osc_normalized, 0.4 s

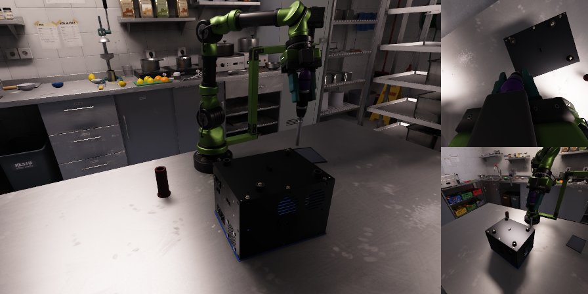R 376 118 357, 39 -12 -91, -31 -95 -1, 34. Camera 886 -369 524, -83 38 -42, 43 90 -3

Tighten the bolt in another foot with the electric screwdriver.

[-0.038, -0.004, -0.015, 0.000, 0.000, 0.000, 1.00]
